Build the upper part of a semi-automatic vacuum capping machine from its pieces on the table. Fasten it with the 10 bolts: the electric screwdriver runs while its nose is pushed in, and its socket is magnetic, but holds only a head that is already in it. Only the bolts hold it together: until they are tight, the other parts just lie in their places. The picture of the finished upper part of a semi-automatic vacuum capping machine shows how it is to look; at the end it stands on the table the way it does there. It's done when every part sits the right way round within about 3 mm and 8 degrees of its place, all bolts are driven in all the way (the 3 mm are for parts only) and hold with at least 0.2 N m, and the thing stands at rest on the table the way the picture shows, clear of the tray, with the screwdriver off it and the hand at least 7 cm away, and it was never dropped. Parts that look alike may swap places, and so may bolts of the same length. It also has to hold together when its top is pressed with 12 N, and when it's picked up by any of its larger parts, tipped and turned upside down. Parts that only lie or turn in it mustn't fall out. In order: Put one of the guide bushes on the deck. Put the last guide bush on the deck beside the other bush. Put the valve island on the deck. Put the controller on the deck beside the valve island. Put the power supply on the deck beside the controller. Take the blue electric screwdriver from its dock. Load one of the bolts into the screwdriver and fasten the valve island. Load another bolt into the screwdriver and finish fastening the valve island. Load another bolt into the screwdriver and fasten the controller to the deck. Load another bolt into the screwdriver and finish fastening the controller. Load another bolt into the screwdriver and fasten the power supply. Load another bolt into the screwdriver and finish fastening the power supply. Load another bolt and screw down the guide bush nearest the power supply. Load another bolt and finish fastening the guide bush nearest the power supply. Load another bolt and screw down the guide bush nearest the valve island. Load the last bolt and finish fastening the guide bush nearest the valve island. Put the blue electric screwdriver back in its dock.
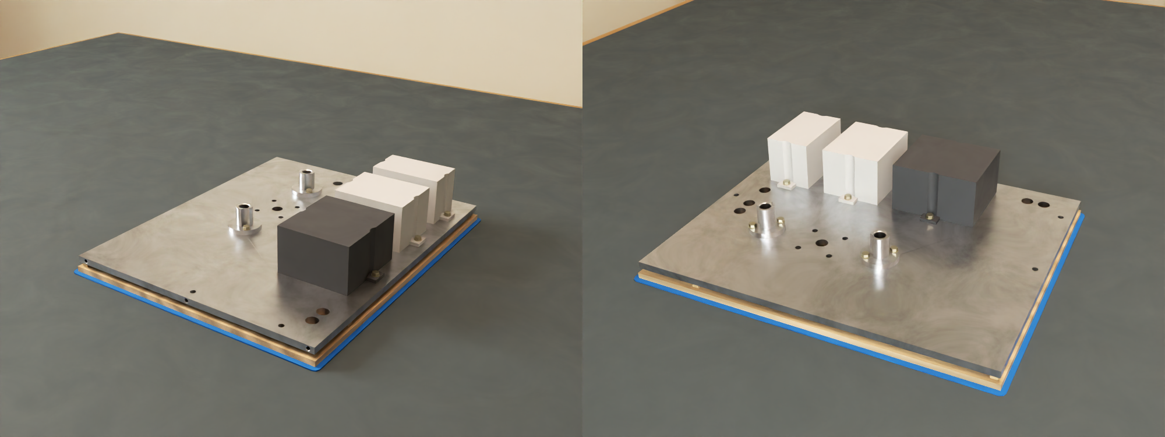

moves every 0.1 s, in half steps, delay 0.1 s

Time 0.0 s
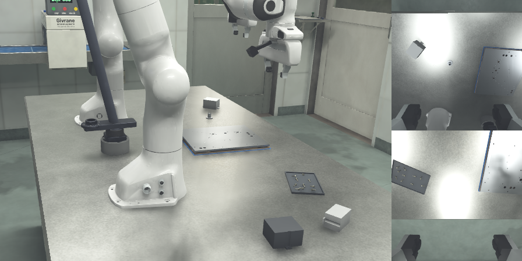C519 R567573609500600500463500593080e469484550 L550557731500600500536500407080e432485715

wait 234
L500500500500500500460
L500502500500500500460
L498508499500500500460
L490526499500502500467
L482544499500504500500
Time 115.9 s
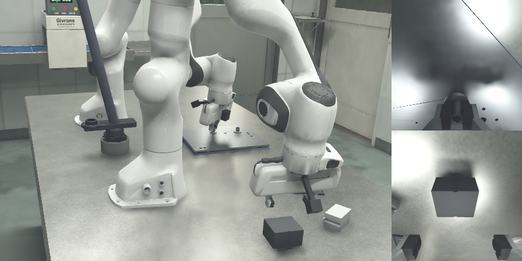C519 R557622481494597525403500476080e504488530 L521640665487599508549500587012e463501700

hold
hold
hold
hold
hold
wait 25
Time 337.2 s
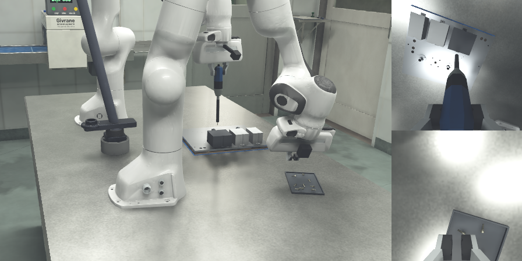C519 R582635578487594533598507521010e520494552 L523585651503600492419498442030e426484707

R548520447459510484500 L499544496502500501500
R542522456465508486500 L502536492
R531528465472506488500 L502530492
R519530478482504491500 L499518496
R509528490491502495500 L501508498
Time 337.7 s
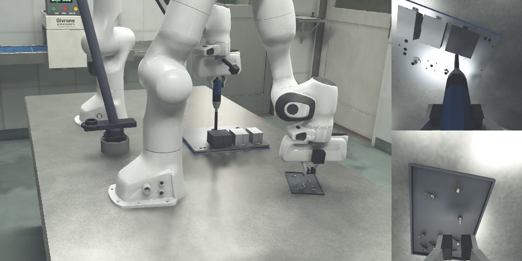C519 R593641566499600503599501512010e525498558 L523595650502600493419498442030e431485703

R503520497 L501502498
R500512500
R499504502498500499500
hold
hold
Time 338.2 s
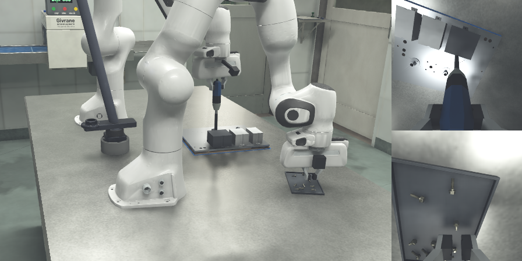C519 R593644565500600500599500512010e529501561 L523596650502600493419498442030e432486703

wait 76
R500502500
L501500498
R500504500 L501502498
R500506500 L501502498
L500502500
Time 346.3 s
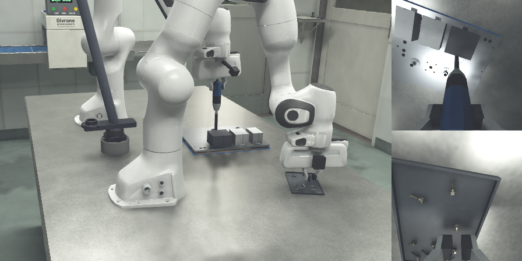C519 R593645565500600500599500512010e529501561 L523597649502600493419498442030e433486703

R500504500
R500504500
R500506500
R500506500 L500500500
R500506500
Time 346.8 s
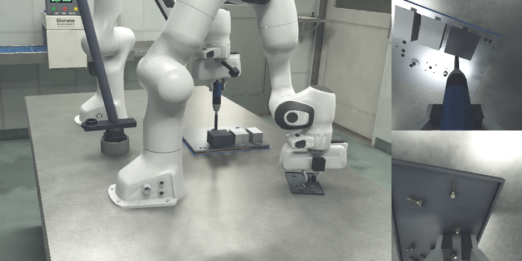C519 R593646565500600500599500512010e530502562 L523597649502600493419498442030e433486702

L499500498
R500502500 L501498498
L502498499
L503500503
hold
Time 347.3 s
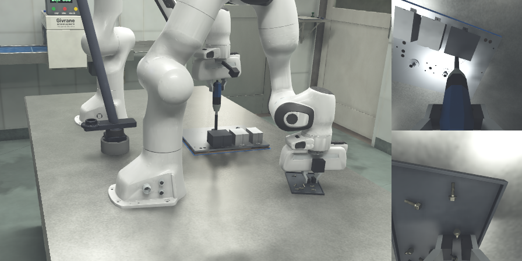C519 R593647565500600500599500512010e531503562 L523597649502600493419498442030e433486702

L499500504
L496500501
L497500497
hold
L503498497
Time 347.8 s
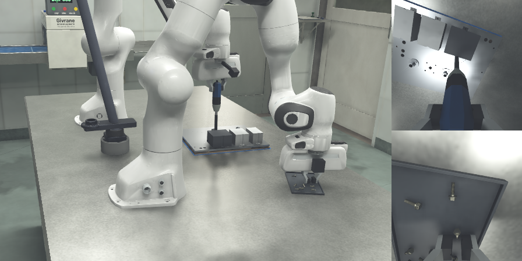C519 R593647565500600500599500512010e531503562 L522598649503600493419498442030e433486702

hold
L502500501
L499500502
L499500502
hold
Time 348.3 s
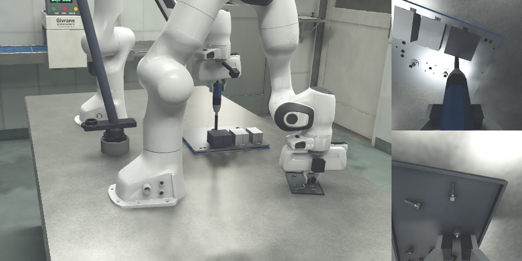C519 R593647565500600500599500512010e531503562 L523598649502600493419498442030e433486702

hold
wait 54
R500500500500500500497
hold
hold
R500500500500500500497
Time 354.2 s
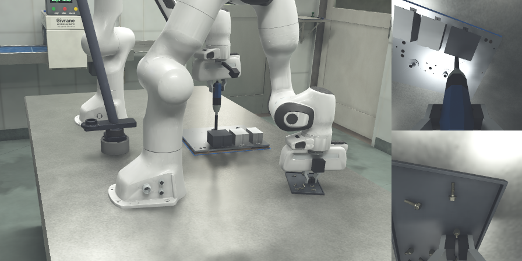C519 R593647565500600500599500512003e531503562 L523598649502600493419498442030e433486702

hold
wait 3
R500500500500500500506
hold
hold
hold
